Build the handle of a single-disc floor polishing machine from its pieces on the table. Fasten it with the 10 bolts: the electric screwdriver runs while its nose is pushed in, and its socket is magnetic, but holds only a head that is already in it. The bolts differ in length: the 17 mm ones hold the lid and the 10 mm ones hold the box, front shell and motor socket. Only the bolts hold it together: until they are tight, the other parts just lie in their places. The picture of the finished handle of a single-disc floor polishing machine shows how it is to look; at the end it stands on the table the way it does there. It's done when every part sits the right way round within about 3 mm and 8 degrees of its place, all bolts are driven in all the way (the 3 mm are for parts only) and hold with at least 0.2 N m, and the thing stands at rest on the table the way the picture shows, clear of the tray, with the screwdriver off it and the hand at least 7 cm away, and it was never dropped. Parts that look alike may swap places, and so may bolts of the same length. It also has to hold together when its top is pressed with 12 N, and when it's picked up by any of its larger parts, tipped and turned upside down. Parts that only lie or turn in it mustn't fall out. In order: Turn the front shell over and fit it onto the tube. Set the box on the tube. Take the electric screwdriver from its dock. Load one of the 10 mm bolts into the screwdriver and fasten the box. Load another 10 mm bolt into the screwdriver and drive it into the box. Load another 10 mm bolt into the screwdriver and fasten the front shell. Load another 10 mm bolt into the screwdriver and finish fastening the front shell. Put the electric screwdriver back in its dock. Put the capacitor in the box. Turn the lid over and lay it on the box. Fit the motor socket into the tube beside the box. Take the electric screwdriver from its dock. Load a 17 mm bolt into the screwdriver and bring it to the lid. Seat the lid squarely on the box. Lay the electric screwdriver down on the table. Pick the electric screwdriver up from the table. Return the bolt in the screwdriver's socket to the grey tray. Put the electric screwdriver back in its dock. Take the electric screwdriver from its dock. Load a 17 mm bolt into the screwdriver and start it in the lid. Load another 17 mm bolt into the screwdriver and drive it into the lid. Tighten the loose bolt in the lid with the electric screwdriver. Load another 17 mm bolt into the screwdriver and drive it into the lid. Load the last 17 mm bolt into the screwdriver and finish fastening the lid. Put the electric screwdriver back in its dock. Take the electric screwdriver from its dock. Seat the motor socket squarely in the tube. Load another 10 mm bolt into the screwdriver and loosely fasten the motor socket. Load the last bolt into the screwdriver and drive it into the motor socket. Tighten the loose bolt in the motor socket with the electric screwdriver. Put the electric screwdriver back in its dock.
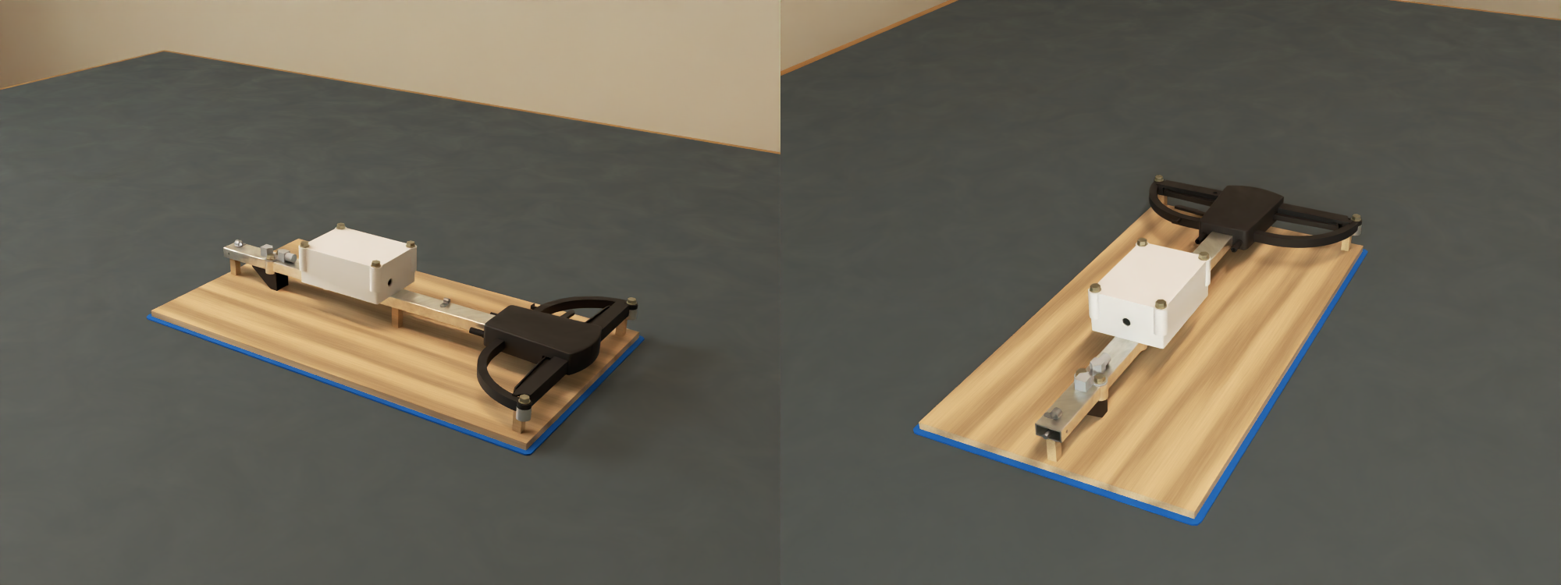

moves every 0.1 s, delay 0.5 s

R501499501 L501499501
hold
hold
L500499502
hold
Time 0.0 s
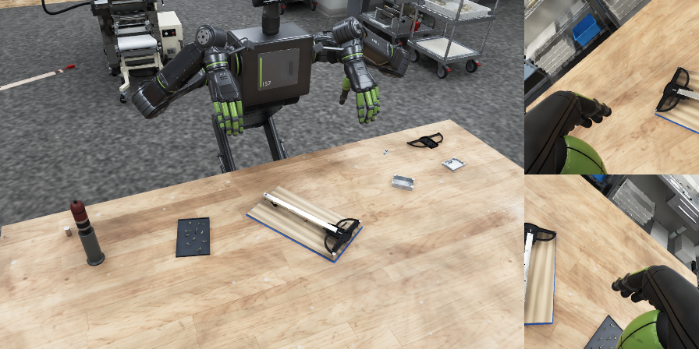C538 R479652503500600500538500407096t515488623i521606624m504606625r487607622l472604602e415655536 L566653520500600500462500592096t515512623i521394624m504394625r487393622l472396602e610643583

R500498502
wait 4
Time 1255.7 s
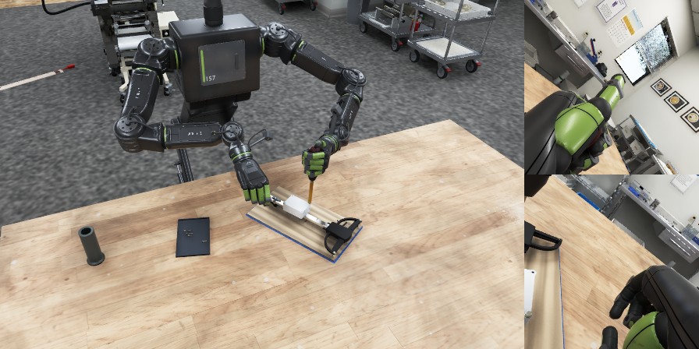C538 R501706475516596475541471413002t518534606i518560608m507544574r490540566l479539559e405668509 L522668481408491463462511592000t567406579i521461575m505468566r489469565l471456575e578667592

hold
L501504501
hold
hold
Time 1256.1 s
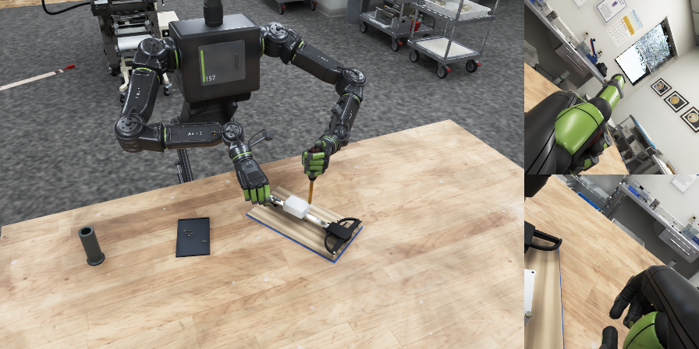C538 R501706475516596475541471413002t518534606i518560608m507544574r490540566l479539559e405668509 L522668481408491463462511592000t567406579i521461575m505468566r489469565l471456575e578667592

hold
L501504500
hold
hold
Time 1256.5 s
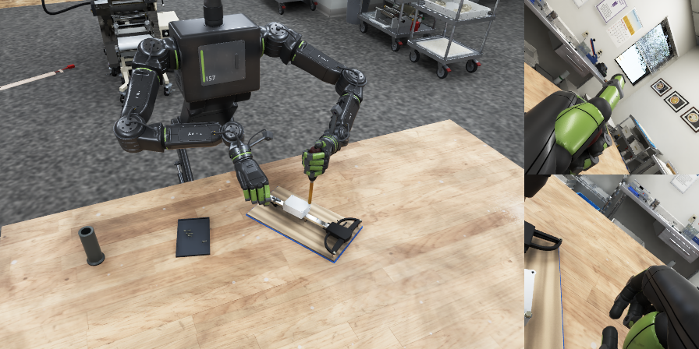C538 R501706475516596475541471413002t518534606i518560608m507544574r490540566l479539559e405668509 L522668481408491463462511592000t567406579i521461575m505468566r489469565l471456575e578667592

hold
hold
L501504501
hold
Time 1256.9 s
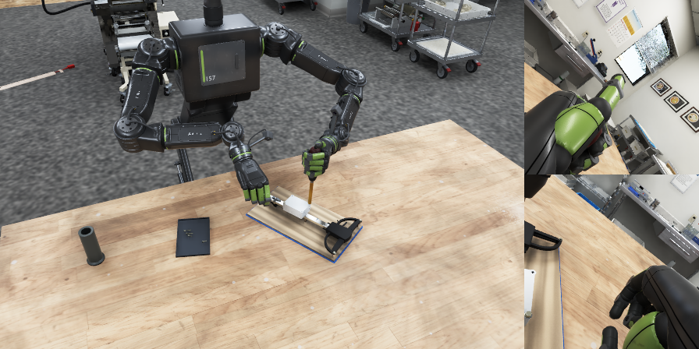C538 R501706475516596475541471413002t518534606i518560608m507544574r490540566l479539559e405668509 L522668481408491463462511592000t567406579i521461575m505468566r489469565l471456575e578667592

hold
hold
hold
hold
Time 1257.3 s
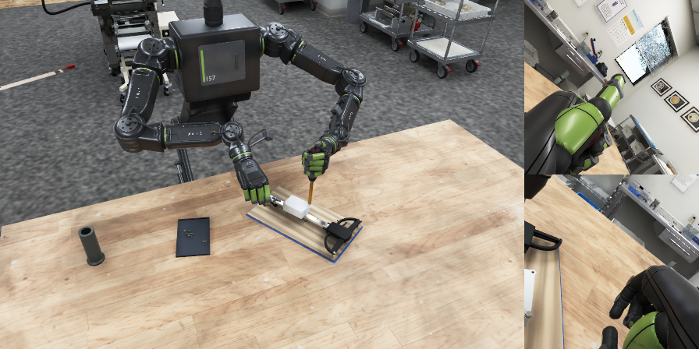C538 R501706475516596475541471413002t518534606i518560608m507544574r490540566l479539559e405668509 L522668481408491463462511592000t567406579i521461575m505468566r489469565l471456575e578667592

hold
L501504501
hold
hold
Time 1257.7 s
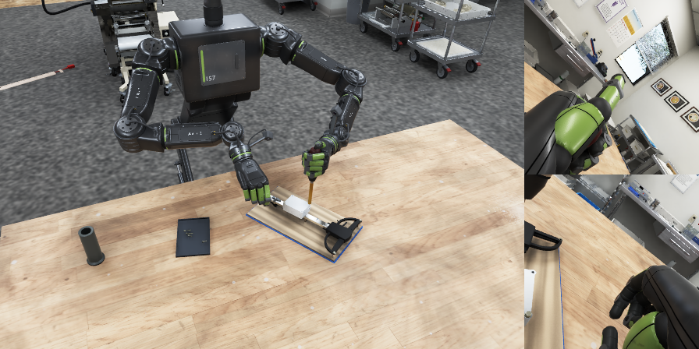C538 R501706475516596475541471413002t518534606i518560608m507544574r490540566l479539559e405668509 L522668481408491463462511592000t567406579i521461575m505468566r489469565l471456575e578667592

hold
hold
Lr500499495l500501497
L501504501
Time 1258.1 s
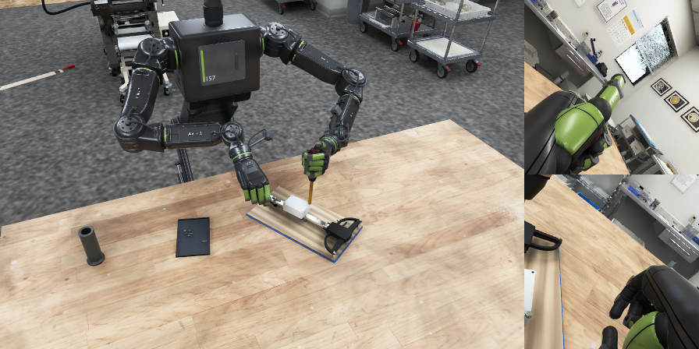C538 R501706475516596475541471413002t518534606i518560608m507544574r490540566l479539559e405668509 L522669481408491463462511592000t567406579i521461575m505468566r489469565l471456575e578667592

hold
hold
hold
hold
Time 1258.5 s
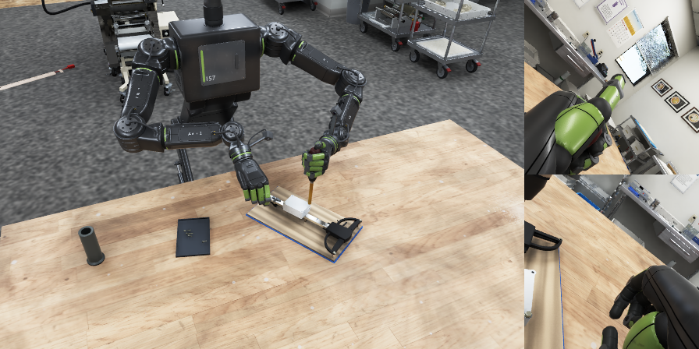C538 R501706475516596475541471413002t518534606i518560608m507544574r490540566l479539559e405668509 L522669481408491463462511592000t567406579i521461575m505468566r489469565l471456575e578667592

L501503500
L501492500
L500479500
L500479501
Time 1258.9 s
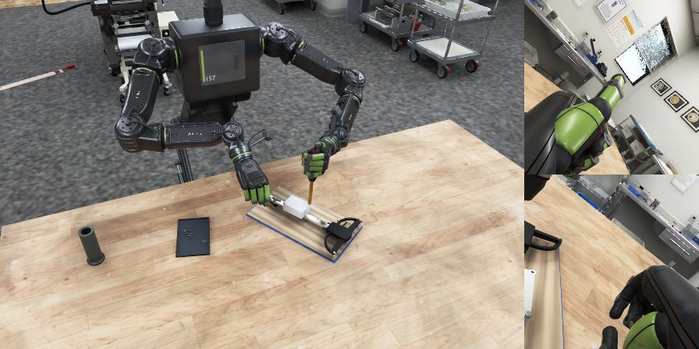C538 R501706475516596475541471413002t518534606i518560608m507544574r490540566l479539559e405668509 L522669481407491463462512592000t567406579i521461575m505468566r489470565l472456575e578667592

L498487502499500500500
L498496502m500498495
hold
hold
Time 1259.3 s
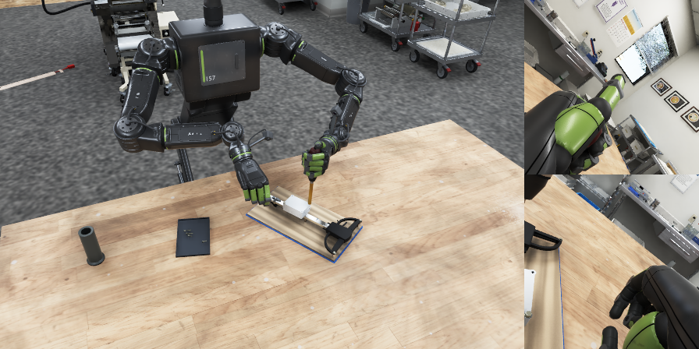C538 R501707475516596475541471413002t518534606i518560608m507544574r490540566l479539559e405668509 L523666481408491463462511592000t567406579i521462575m505469566r489470565l472457575e579666592

hold
hold
hold
hold
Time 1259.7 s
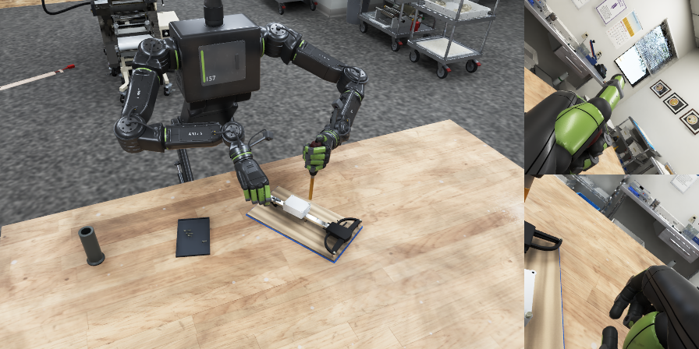C538 R501706475516596475541471413002t518534606i518560608m507544574r490540566l479539559e405668509 L522663481408490463462511592000t567406579i521462575m505469566r489470565l472457575e579665592

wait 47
R496498500500500502500
R493497500500498504500
R487499499500494511500
R481503498500491519500
R475507497500486527500
R473509498501482533500
R471506499503479536500
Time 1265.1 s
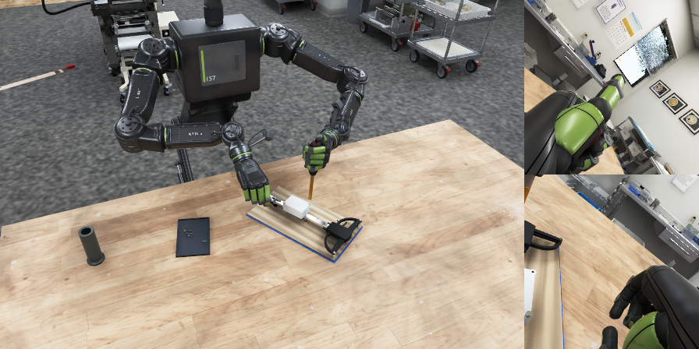C538 R500706475514596475541472414002t518534606i518560608m507544574r490540566l479539559e405667509 L522663481408490463462511592000t567406579i521462575m505469566r489470565l472457575e579665592

R471502500505478535500t500501500i500499500e507474494
R470498499506476534500i500498499
R469496498508475533500t500504498i501496498m500500497r500500497l500501498
R469496498510474532500t500500501i500500501m500500499r500500499l500500499
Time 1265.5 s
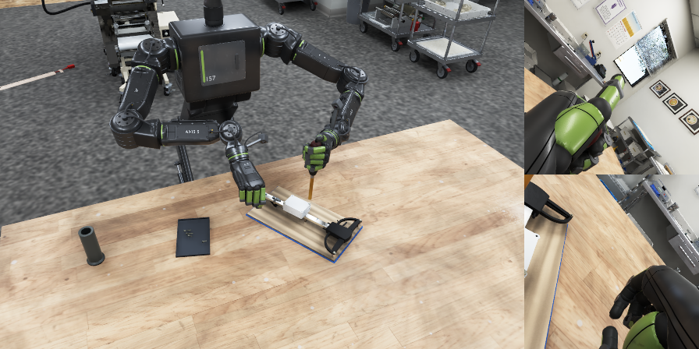C538 R489709473482595475565492425002t518534606i518560608m507544574r490540566l479539559e404659506 L522663481408490463462511592000t567406579i521462575m505469566r489470565l472457575e579665592

R469496498512473530500t500499501i500501501m500500501r500500501l500500501
R470496498514473528500
R471496498516472527500
R474497499518471525500
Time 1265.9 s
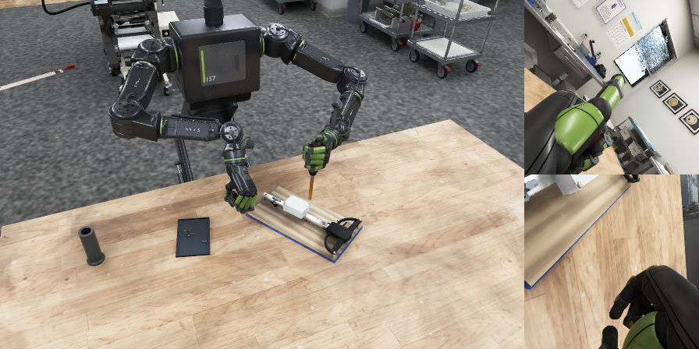C538 R475709472446579469580536452000t518536606i519558607m507544573r490540565l479539559e406649504 L522663481408490463462511592000t567406579i521462575m505469566r489470565l472457575e579665592

R476498499520471523500
R477499498522471520500
R478499498524470518500
R480500498525470515500
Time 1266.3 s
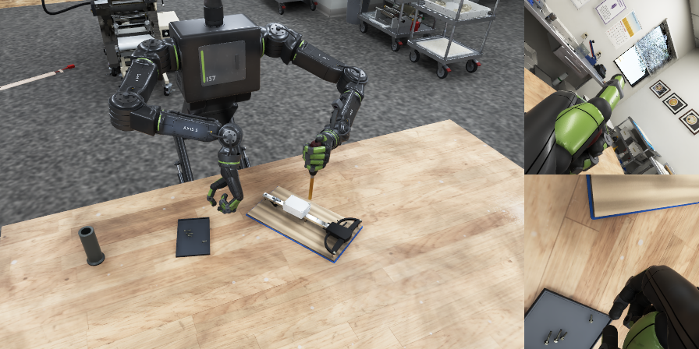C538 R463707471432561459570570488001t518535607i519559608m507544574r490540566l479539560e407644504 L522663481408490463462511592000t567406579i521462575m505469566r489470565l472457575e579665592

R482501498527470512500e504498500
R484502498528470509500
R486502498529470506500
R489503499530471502500
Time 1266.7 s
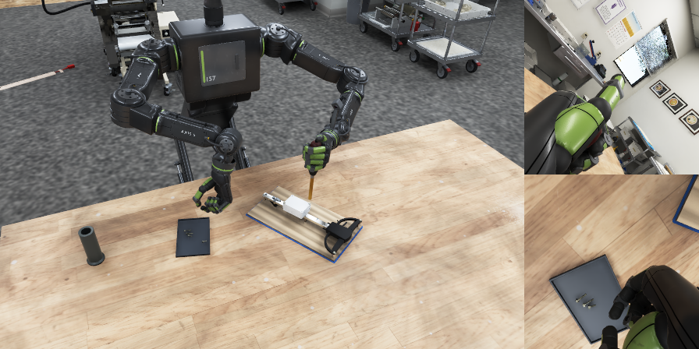C538 R452707469436554446534584543001t518535607i519559608m507544574r490540566l479539560e408643504 L522663481408490463462511592000t567406579i521462575m505469566r489470565l472457575e579665592

R492503500530471499500
R494503501529472496500
R496504501529473493500
R497506502525477492500
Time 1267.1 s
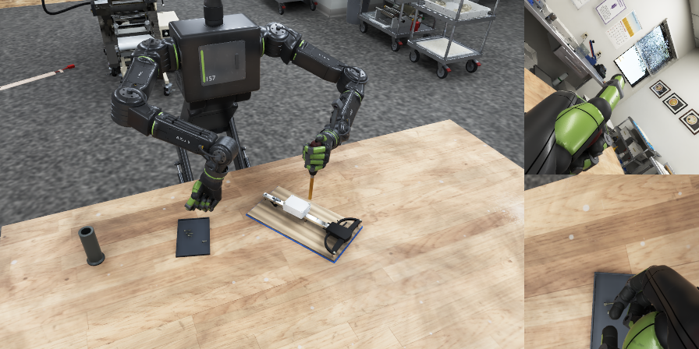C538 R446708468450566444499564576001t518535607i519559608m507544574r490540566l479539560e409643504 L522663481408490463462511592000t567406579i521462575m505469566r489470565l472457575e579665592

R498509502518482492500
R499509502511489495500
R500508501505495498500
R500505501
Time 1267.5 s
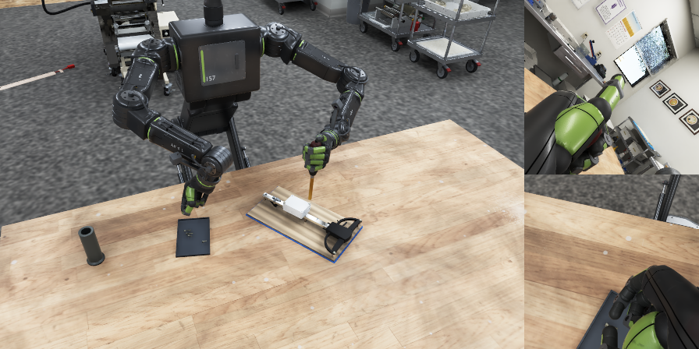C538 R444711469476591465460523589001t518535607i519559608m507544574r490540566l479539560e410645504 L522663481408490463462511592000t567406579i521462575m505469566r489470565l472457575e579665592

hold
R499499501
hold
hold
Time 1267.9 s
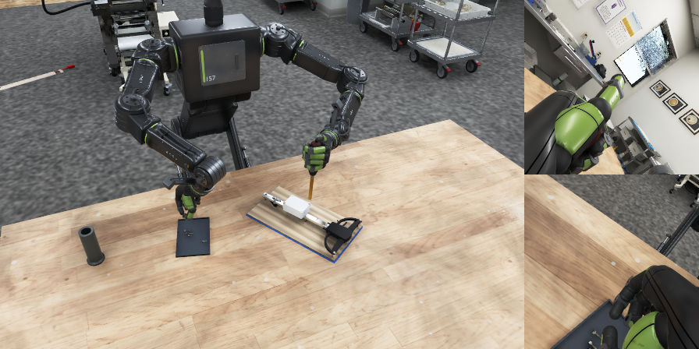C538 R444715470488597480446510584001t518535607i519559608m507544574r490540566l479539560e411649504 L522663481408490463462511592000t567406579i521462575m505469566r489470565l472457575e579665592

hold
hold
hold
hold
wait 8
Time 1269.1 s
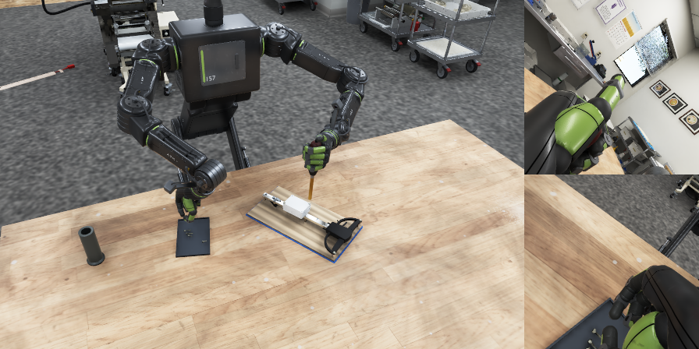C538 R444716470488597480446510583001t518535607i519559608m507544574r490540566l479539560e411649504 L522663481408490463462511592000t567406579i521462575m505469566r489470565l472457575e579665592

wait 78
R499502501501497501500
R499507501503493502500t500499500i500502500
R500514501504488503500
R500519501505485504500
R500520501504487503500e517509503
R500519502503491502500
R499516501501495501500
R499512501
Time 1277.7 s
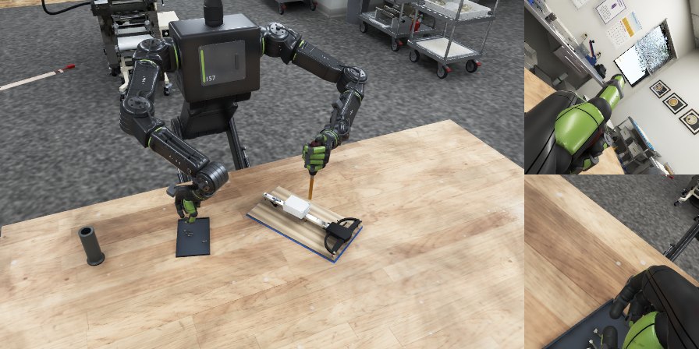C538 R444720470487598483438506578002t518535607i519560608m507544574r490540566l479539560e414651505 L522663481408490463462511592000t567406579i521462575m505469566r489470565l472457575e579665592

R499507501
R499503501
hold
R499502501i499500500
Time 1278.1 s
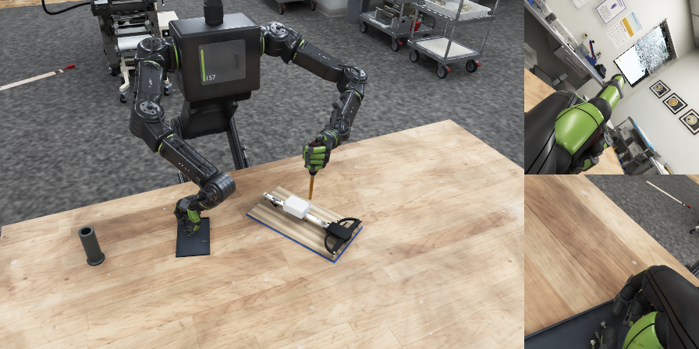C538 R444728470486598485427500568003t518534607i519561608m507544574r490540566l479539560e419655506 L522663481408490463462511592000t567406579i521462575m505469566r489470565l472457575e579665592

Rt499499501
hold
hold
Rt500501501i500498501
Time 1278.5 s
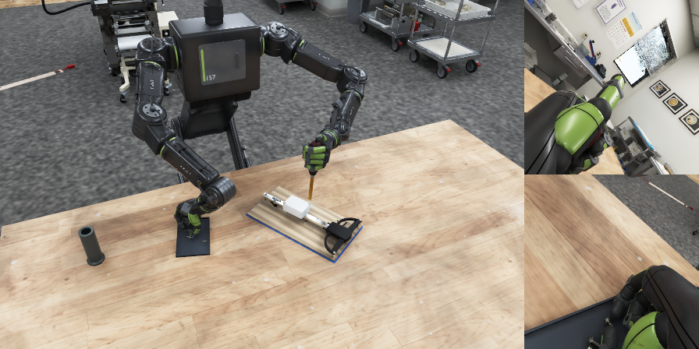C538 R444730470486598485427500568003t518535606i519560608m507544574r490540566l479539560e420656506 L522663481408490463462511592000t567406579i521462575m505469566r489470565l472457575e579665592

Rt500501500i500498500l500500499
Rt500504499i500496499m500500497r500500497l500500498
R498502502t500506498i501495498l501500497
Rm500500497r500500497
Rm500500497r500500497l501501497
Rt500502500i500498500m500500497r500500497
Rm500500497r500500497l500500498
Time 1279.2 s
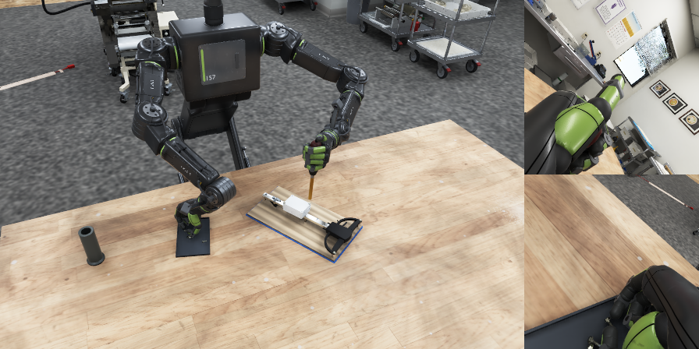C538 R444730470486598485427500568001t518535606i518559607m507544574r490540566l479539559e420656506 L522663481408490463462511592000t567406579i521462575m505469566r489470565l472457575e579665592

R500501501t500502500i500497500m500500497r500500497l500500498
Rt500503499m500500497l500500498
Rm500500497r500501497l500501498
Ri500496499m500500497l500501498
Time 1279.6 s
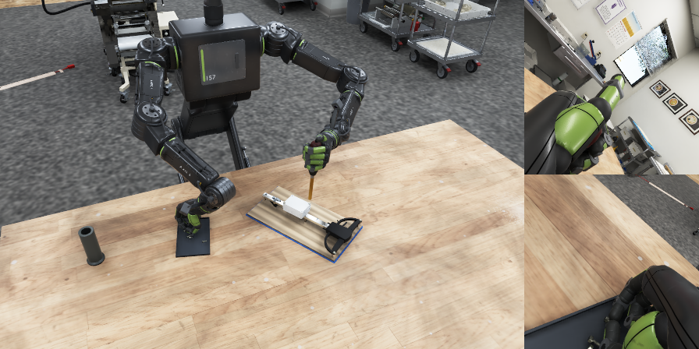C538 R444730470486598485427500568000t518541604i519555605m507544569r490540562l479540556e420656506 L522663481408490463462511592000t567406579i521462575m505469566r489470565l472457575e579665592

Ri501496499m500501498
R500501501r499501499l500501499
R500500500t501504499
R499498500r499502499
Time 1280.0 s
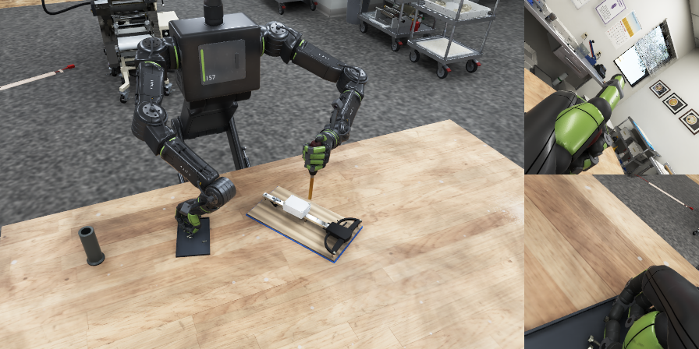C538 R444730470486598485427500568000t518541604i519554606m507544565r491540559l479540553e420656506 L522663481408490463462511592000t567406579i521462575m505469566r489470565l472457575e579665592

R499496501t500504499
R499494501t500503499i500497499r500501500
R499490501t500504498i500496498
R499490501t501505497i501495497
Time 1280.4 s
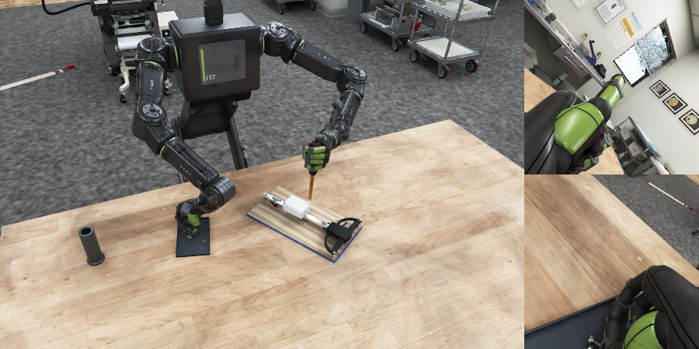C538 R444730470486598485427500568000t518541604i520554606m507545563r490541556l479541551e420656506 L522663481408490463462511592000t567406579i521462575m505469566r489470565l472457575e579665592

hold
R499498501
hold
hold
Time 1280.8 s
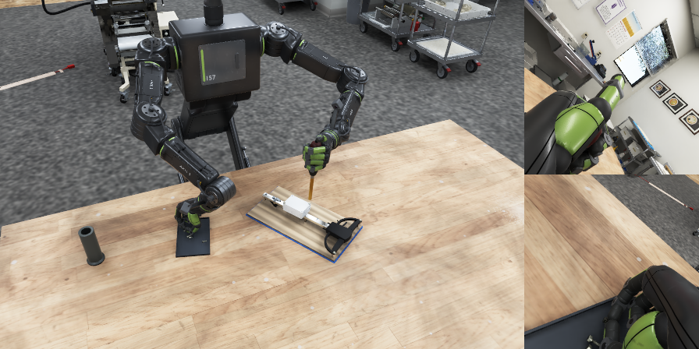C538 R444729470486598485427500568000t518541605i519554607m507545563r490543556l478542551e419655506 L522663481408490463462511592000t567406579i521462575m505469566r489470565l472457575e579665592

hold
hold
hold
hold
